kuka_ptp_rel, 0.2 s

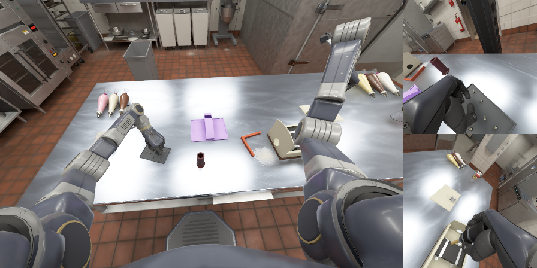R joints 33 75 -7 50 -23 -106 50, 551 -570 315, -1 6 -100, 1 -100 -6, 27, tips 15 28 124, 23 69 125, 5 71 125, -10 43 56, -21 42 51. L joints 26 57 -64 40 79 -106 -114, 476 214 28, -15 10 -98, 62 78 -2, 3, tips 18 -34 106, 18 -60 108, 6 -44 74, -10 -40 66, -21 -39 60. Torso joints 579. Base. Camera 109 -7 671, 59 -4 -81, -7 -100 0

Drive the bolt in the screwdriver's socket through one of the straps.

R: PTP_REL {A1 2.09, A2 3.17, A3 1.05, A4 -9.05, A5 -1.35, A6 3.59, A7 4.52}
R: GRIP(12.5)
L: PTP_REL {A1 -0.02, A2 0.02, A3 0.00, A4 -0.05, A5 0.01, A6 0.00, A7 -0.03}
L: GRIP(3.2)
